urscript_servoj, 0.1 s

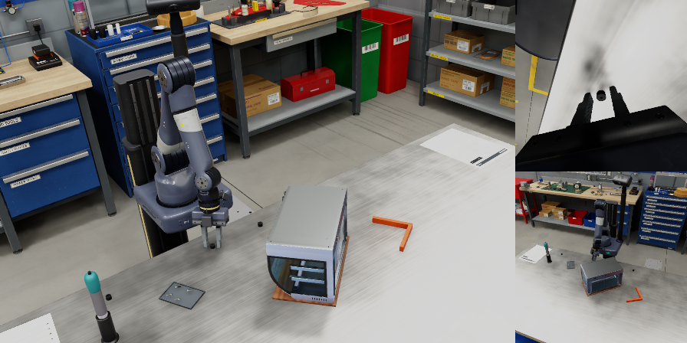R joints -3 30 129 -34 16 80, 343 -21 15, 15 -15 -98, 70 71 0, 34. Torso joints 430. Base. Camera 1658 -604 1088, -75 44 -50, 55 83 -9
servoj([-0.0437, 0.5160, 2.2480, -0.5959, 0.2778, 1.3949])
rq_move(177)
set_torso([0.430])
set_base([0.000, 0.000, 0.0000])

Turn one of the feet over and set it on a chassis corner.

servoj([-0.0443, 0.5161, 2.2470, -0.5930, 0.2800, 1.3929])
rq_move(174)
